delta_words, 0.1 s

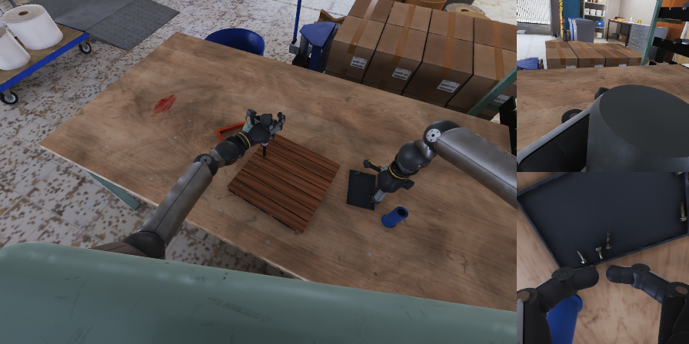R 415 735 355, 0 100 1, 54 0 84, 6, tips 0 -13 129, 23 103 129, 0 11 130, -23 103 129. L 71 571 574, 74 -3 68, 67 -3 -74, 0, tips 0 2 139, 23 31 53, 0 17 78, -23 34 48. Base. Camera 766, 0 86 52, 100 0 0

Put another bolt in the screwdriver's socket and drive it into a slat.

R left 1 down 3 ccw 3 open 1t500500500i500499501m500500500r500499500 L down 5 near 1 tipaway 1 tipright 1t500492497i498459467m501472442r502454471 B500500500
